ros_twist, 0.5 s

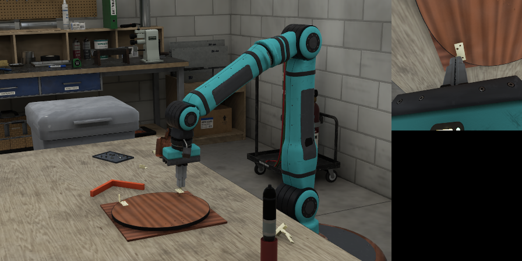R 554 87 57, 1 -9 -100, 100 2 0, 0. Camera 1220 1724 644, -39 -89 -23, -91 41 -2

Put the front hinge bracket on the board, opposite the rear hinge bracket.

twist: {linear: {x: 0.005, y: -0.006, z: -0.005}, angular: {x: -0.01, y: -0.01, z: -0.02}}
gripper: {position: 0.000}
